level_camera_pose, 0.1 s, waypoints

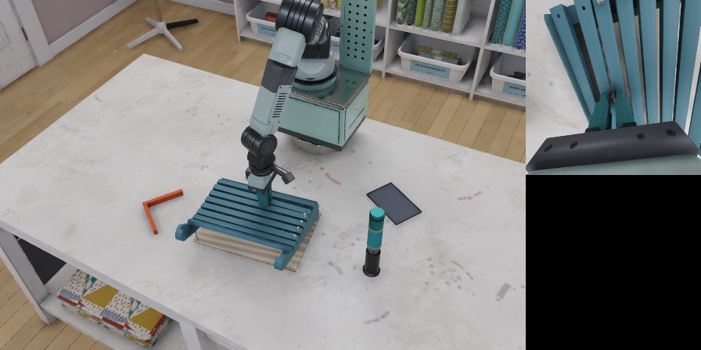R -78 1166 1106, 0 100 0, -41 0 -91, 13. Camera 1272, -5 69 72, 100 7 0
R480791527500600500459500409013

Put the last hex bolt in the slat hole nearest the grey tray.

R478791528500600500460500408013
